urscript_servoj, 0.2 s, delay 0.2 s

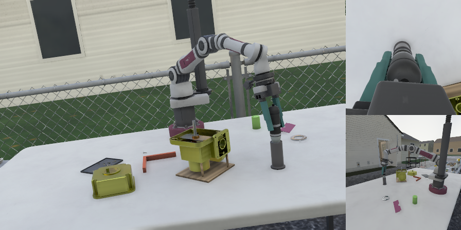R joints -27 59 44 -20 74 -20, 542 281 907, 21 11 -97, 45 -89 0, 36. Camera 1689 -28 1258, -97 -2 -23, 2 99 -14
servoj([-0.4781, 1.0288, 0.7747, -0.3567, 1.2857, -0.3536])
rq_move(141)

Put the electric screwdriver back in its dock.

servoj([-0.4795, 1.0259, 0.7893, -0.3559, 1.2637, -0.3430])
rq_move(81)
